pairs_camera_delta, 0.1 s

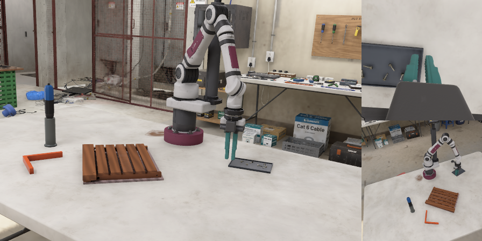R 175 126 1342, -4 97 24, -95 -12 30, 11. Camera 468, 5 -97 -24

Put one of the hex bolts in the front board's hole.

position x=+0 y=-2 z=+0 rotation rx=+0.1 ry=+0.0 rz=+0.0
